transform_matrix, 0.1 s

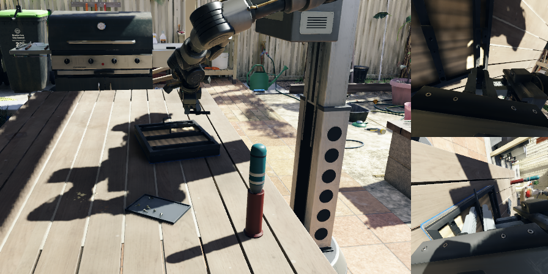R 388 -74 105, -15 81 -56, 1 57 82, 15. L 434 -58 116, -1 -56 -83, -11 -82 56, 13. Base. Camera 688 1414 543, -21 -92 -34, -98 21 2
right matrix: -0.988 0.006 -0.152 0.388 -0.122 0.568 0.814 -0.074 0.091 0.823 -0.561 0.105; gripper: 0.015
left matrix: 0.994 -0.106 -0.013 0.434 -0.094 -0.820 -0.565 -0.058 0.049 0.563 -0.825 0.116; gripper: 0.013
base: 0.000 0.000 0.000

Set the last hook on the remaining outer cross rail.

right matrix: -0.988 0.005 -0.152 0.391 -0.122 0.568 0.814 -0.090 0.091 0.823 -0.561 0.116
left matrix: 0.994 -0.105 -0.011 0.434 -0.093 -0.820 -0.565 -0.058 0.050 0.563 -0.825 0.116; gripper: 0.000
